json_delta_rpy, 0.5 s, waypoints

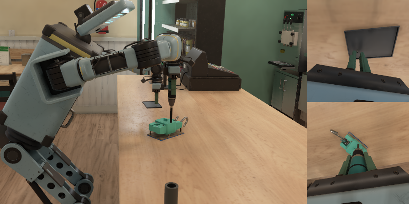R 531 -41 222, 2 1 -100, 0 -100 -1, 36. L 515 486 33, 0 0 -100, 18 98 0, 12. Base. Camera 291 -1569 578, 10 96 -26, 100 -9 2

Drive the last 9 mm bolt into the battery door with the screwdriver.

{"right": {"position": {"x": 0.3, "y": -0.5, "z": 6.4}, "rotation": {"roll": -0.3, "pitch": 0.2, "yaw": 0.0}, "grip": 0.00}, "left": {"position": {"x": -1.1, "y": 0.2, "z": 0.1}, "rotation": {"roll": 0.0, "pitch": 0.0, "yaw": -13.7}, "grip": 0.11}}
